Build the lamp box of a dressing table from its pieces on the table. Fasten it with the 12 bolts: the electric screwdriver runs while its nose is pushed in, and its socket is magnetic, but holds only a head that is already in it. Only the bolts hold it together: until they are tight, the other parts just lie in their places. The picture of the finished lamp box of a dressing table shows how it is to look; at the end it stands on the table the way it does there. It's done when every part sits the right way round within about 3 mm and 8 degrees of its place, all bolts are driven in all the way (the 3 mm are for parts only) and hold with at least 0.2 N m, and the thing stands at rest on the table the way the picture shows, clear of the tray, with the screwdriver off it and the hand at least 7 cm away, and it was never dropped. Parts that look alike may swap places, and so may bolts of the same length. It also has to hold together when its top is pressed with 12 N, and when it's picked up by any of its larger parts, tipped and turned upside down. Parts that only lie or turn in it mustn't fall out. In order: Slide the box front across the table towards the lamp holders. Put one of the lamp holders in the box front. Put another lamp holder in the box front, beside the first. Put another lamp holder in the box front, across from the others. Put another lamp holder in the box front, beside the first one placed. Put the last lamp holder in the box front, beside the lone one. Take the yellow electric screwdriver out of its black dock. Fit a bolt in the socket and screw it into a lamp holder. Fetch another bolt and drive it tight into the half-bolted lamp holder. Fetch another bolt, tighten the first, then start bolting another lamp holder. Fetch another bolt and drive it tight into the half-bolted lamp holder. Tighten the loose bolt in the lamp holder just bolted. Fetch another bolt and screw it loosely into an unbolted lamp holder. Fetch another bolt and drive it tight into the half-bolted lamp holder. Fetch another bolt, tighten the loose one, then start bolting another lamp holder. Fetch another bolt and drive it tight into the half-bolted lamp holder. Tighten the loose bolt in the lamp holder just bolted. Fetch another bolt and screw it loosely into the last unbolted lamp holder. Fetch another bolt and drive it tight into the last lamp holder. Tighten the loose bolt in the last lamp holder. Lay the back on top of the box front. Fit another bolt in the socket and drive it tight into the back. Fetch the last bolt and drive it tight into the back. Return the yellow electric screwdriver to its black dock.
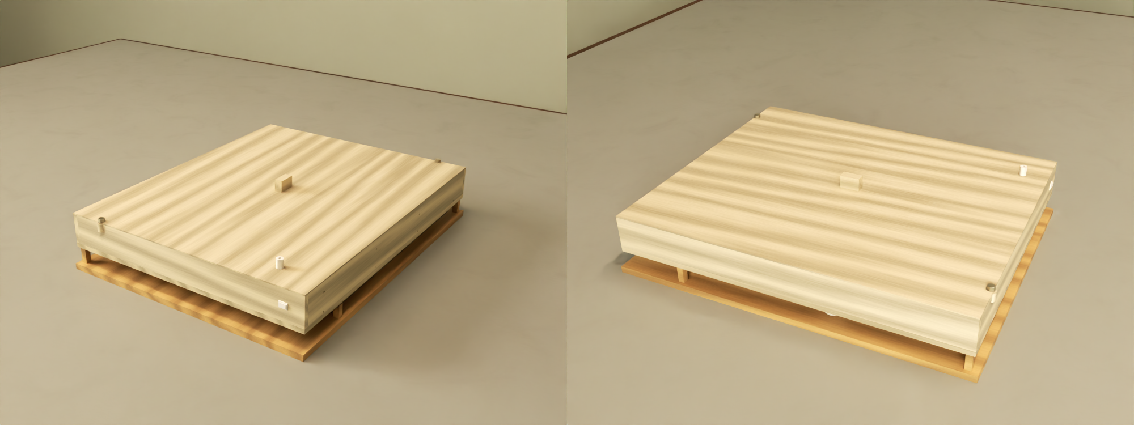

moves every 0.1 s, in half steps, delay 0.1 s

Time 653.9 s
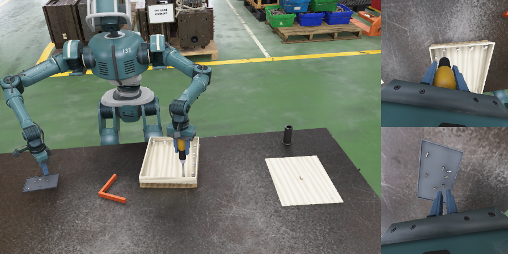C533 R326744548502600501437500578010e289661607 L487711534500600499406500535036e510657607

L502498501
hold
L499496502
L497498501
L496498500
hold
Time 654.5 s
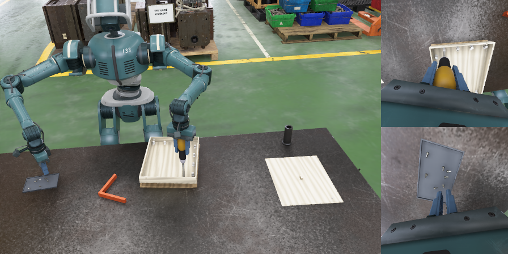C533 R326744548502600501437500578010e289661607 L487711534500600499406500535036e510657607

L498498499
L501498498
L503500499
L504500500
hold
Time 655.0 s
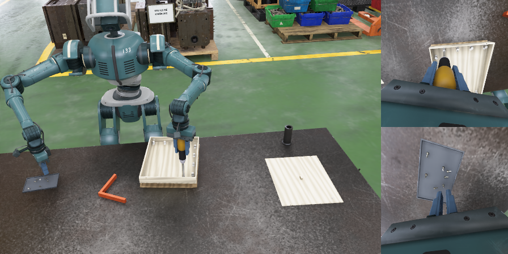C533 R326744549502600501437500578010e289661607 L487711534500600499406500535036e510657607

L502500501
L499498502
L496498503
hold
L497500501
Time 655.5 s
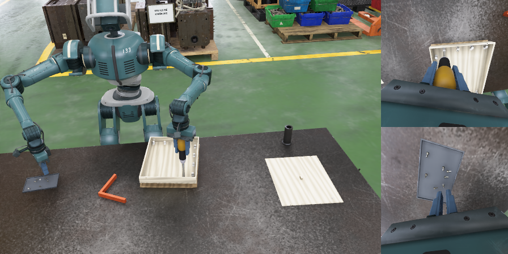C533 R326744549502600501437500578010e289661607 L487711535500600499406500535036e510658607

hold
L498498499
L501496498
L503496499
L504498502
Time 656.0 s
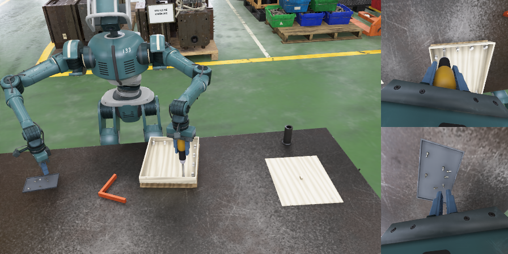C533 R326744548502600501437500578010e289661607 L487711534500600499406500535036e510658607

hold
L499498502
hold
L497498501
L496500498
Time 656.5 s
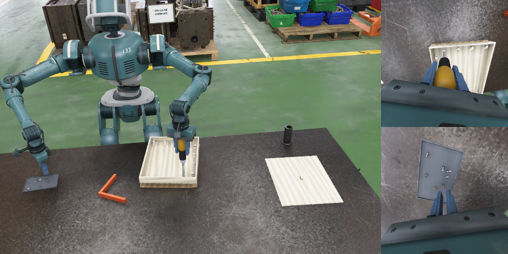C533 R326744548502600501437500578010e289661607 L487712535500600499406500535036e510658607

hold
L500502500
L502502501
L502502501
hold
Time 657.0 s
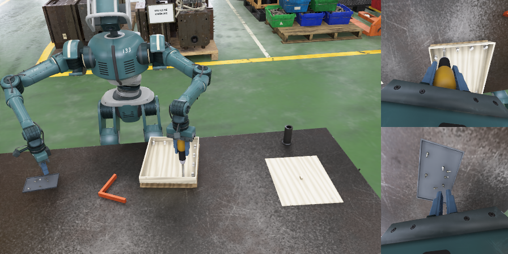C533 R326744549502600501437500578010e289661607 L487712534500600499406500535036e510658607

hold
hold
hold
L500504500
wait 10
L500502500
L500500500
L502500501
hold
L501500503
hold
L498498504
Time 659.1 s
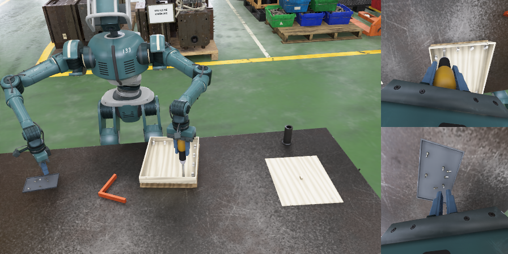C533 R326744548502600501437500578010e289661607 L487712535500600499406500535036e510658608

L497498501
L496498500
L496498498
L499498497
L502498496
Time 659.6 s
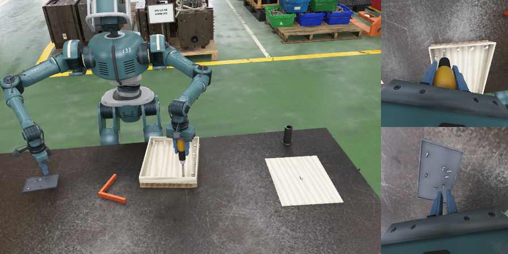C533 R326744548502600501437500578010e289661607 L487712535500600499406501535036e510658607

L503498499
L504498502
hold
L501500503
L499500502
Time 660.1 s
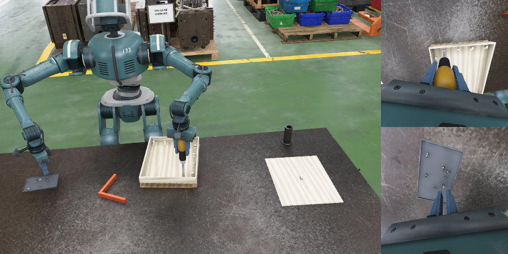C533 R326744549502600501437500578010e289661607 L487712534499600499406500535036e510658607

L497500501
hold
L498500499
hold
L501500498
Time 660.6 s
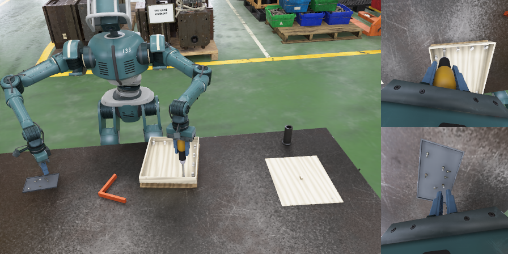C533 R326744549502600501437500578010e289661607 L487712535500600499406500535036e510658607

hold
hold
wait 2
L499500502
hold
hold
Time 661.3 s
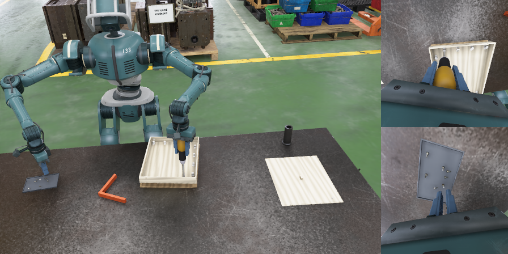C533 R326744549502600501437500578010e289661607 L487712534500600499406500535036e510658607

hold
hold
hold
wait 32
R500502500
R500512500 L500502500
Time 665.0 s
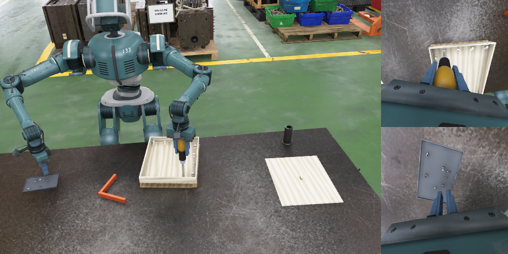C533 R326744549502600501437500578010e289661607 L487712535500600499406500535036e510658607

R503524499 L500504500
R504532497500502500500 L500508500
R502532496 L501512498
R501526498 L501512498
R502516501 L500512500
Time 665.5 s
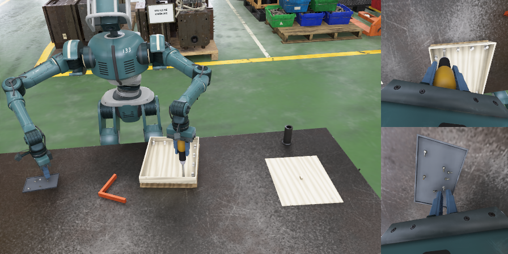C533 R327751548502600501438500579010e291664606 L487713534500600499406500535036e510658607

hold
hold
R500502500500500500490
hold
hold
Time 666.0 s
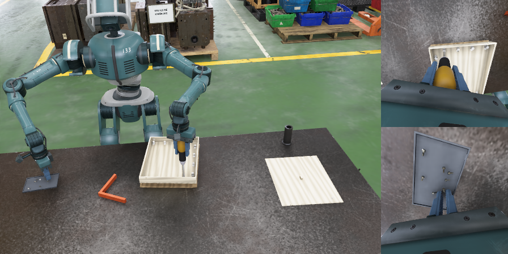C533 R327752548502600501438501578009e291665606 L487713534500600499406500535036e510658607

hold
hold
L501506498
L501504498
L500502500
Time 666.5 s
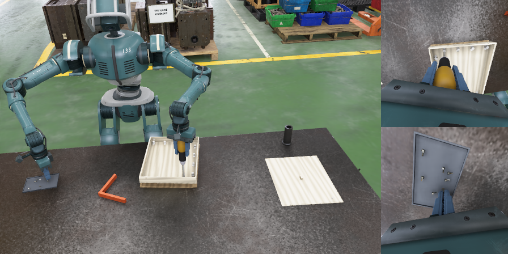C533 R327752548502600501438500579002e291665606 L487713534500600499406500535036e510658607

L502500501
L502500501
hold
hold
hold
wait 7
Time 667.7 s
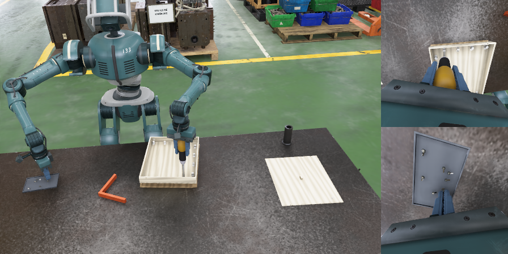C533 R327752548502600501438500579002e291665606 L487713535499600499406500535036e510658607

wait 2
R500500500
R500482500 L500502500501498498500
R497458501 L500502500501496498500
R497460501 L500502500500494500500
R498478499 L500502500500494500500
L500498500
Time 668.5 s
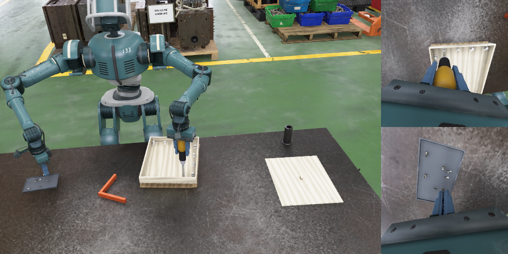C533 R327746549502600501438501578002e289662607 L487713535499600499405500532036e510658607

R500498500 L500492500501498498500
L500490500
hold
R500500500
hold
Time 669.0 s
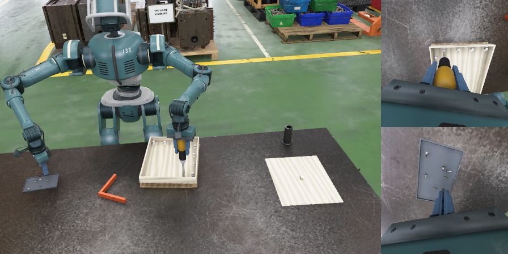C533 R326745549502600501438500578002e289662607 L487712535500600499405500530036e510658607

hold
hold
hold
L500498500
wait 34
R502500501500498500500 L500496500
R511498501498490495500 L500488500
R523498503498478487500 L498478499
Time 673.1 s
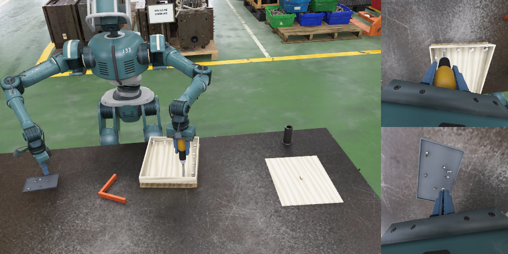C533 R327745548502600501437501578002e289662607 L487711535500600499405501530036e510658607

R542498506491462478500 L498456499
R560496506486448470500 L497440501
R566494507481440468500 L486436506
R571492507476438467500 L467444512
R571492507472438467500 L439466518
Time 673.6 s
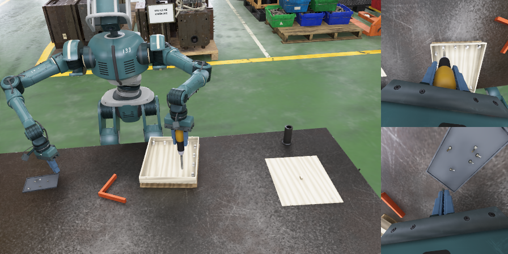C533 R341744550527596496413526542002e287664610 L485699535500600499405501530036e510653607

R571492507468438470500 L417488525500502500500
R570492509464440470500 L407498526
R570490512459444470500e496518512 L406498525
R569490515455446470500 L406496525
R567488514451448472500 L407496528499502502500
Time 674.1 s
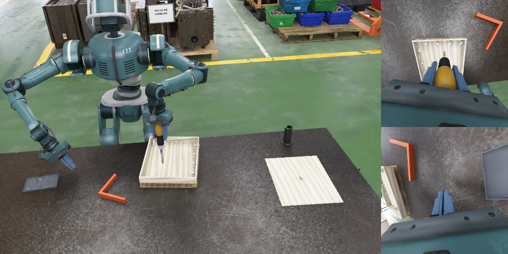C533 R360742553557581489419554479002e285668614 L462696542501600499405501531036e506652604

R568488513449452473500 L407494528
R569488511446454474500 L407494526502502501500
R570488509441458474500 L408496525
R567488510439462475500 L407500524500502500500
R566488512436466476500 L405500527
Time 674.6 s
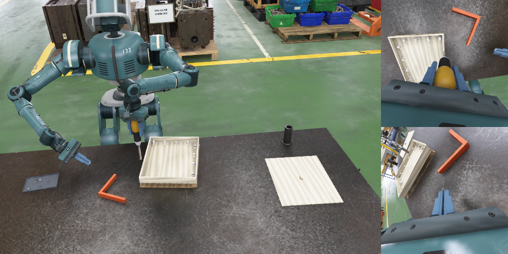C533 R379739557581557484453545424002e287680618 L437695548500600499405500533036e495652597

R564490511435470478500 L407502528500502500500
R563494508440476480500 L409500527
R563496505448484482500 L411500524
R558502501465490489500 L421502522499502502500
R552510495482496495500 L436508519
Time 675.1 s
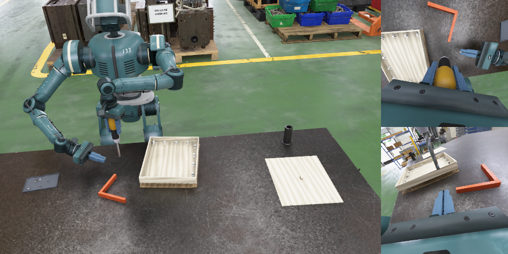C533 R396737559593530480478505403002e297699624 L412696555500600499406501534036e479653591

R539510493494498499500 L461510509
R526508498 L482510504
R512502499 L495504502
L497500501
hold
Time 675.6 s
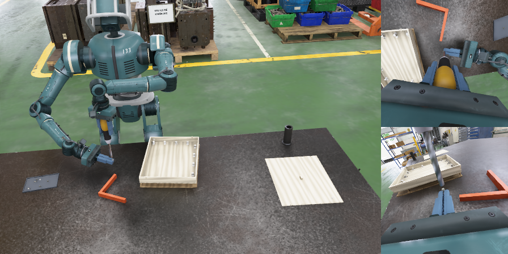C533 R403739558594528480479500402002e304704622 L404698557500600499406500534036e472654590

hold
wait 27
L502502501
L504508502
L504512500
L503510499
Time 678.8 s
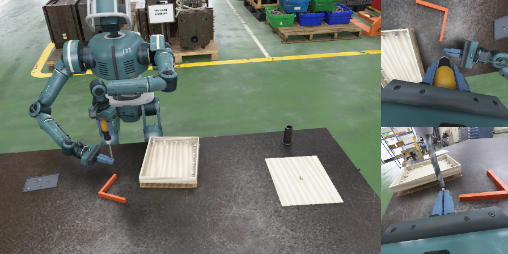C533 R403739558594528480479500402002e303704622 L405699557500600499406500535036e472654590

L500506500
L499504502
hold
hold
hold
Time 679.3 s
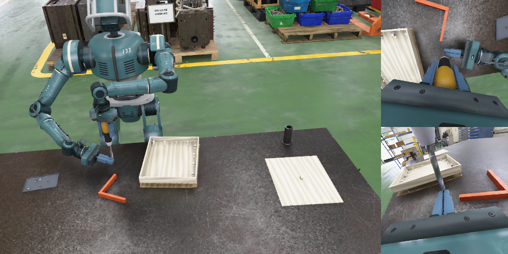C533 R403739558594528480479500402002e303704622 L405701557500600499406500535036e472655590

R500498500
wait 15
L500500500
L500502500
L502506501
L502508501
L500510500
L501512498
hold
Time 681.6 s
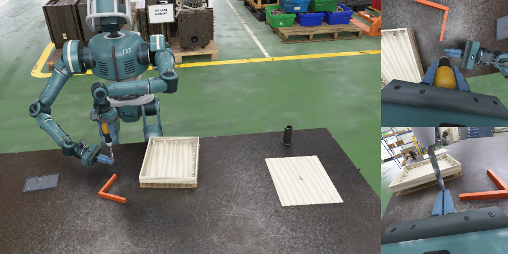C533 R403739558594529480479500402002e303704622 L405702557499600499406500535036e473656590

hold
hold
L500500500
L500496500
hold
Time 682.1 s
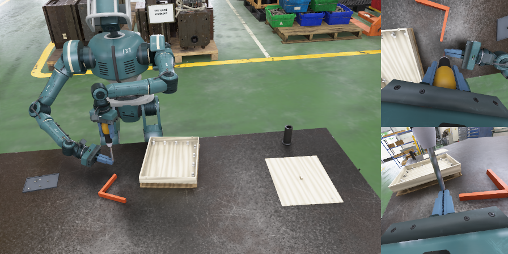C533 R403739558594529480479500402002e303704622 L405702557500600499406500534036e472656590

hold
hold
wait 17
L500506500
L500510500
L500512500
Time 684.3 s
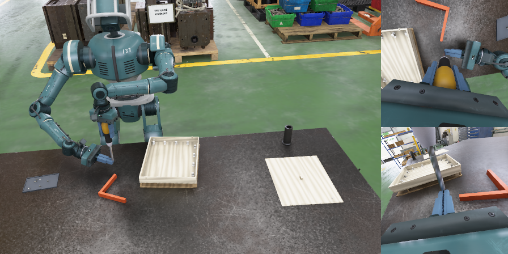C533 R403739558594529480479500402002e303704622 L405702557500600499406500535036e472656590

L500510500
hold
L500504500
L502498501
L499492502
L499494502
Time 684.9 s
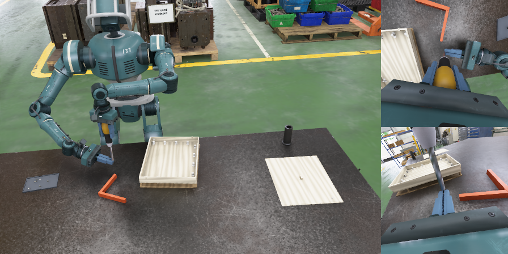C533 R403739558594529480479500402002e303704622 L405702557500600499406500535036e473656590

hold
hold
hold
hold
L500500500
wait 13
L500500500
L500504500
L500508500
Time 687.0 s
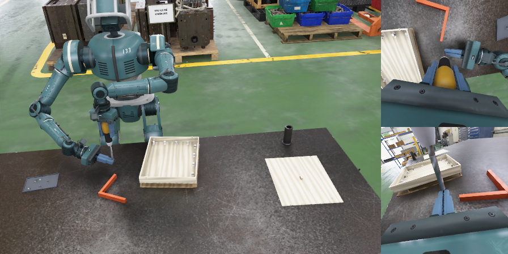C533 R403739558594529480479500402002e303704622 L405702557500600499406500535036e473655590

L500510500
L502512501
hold
L502508501
L502506501
L502502501
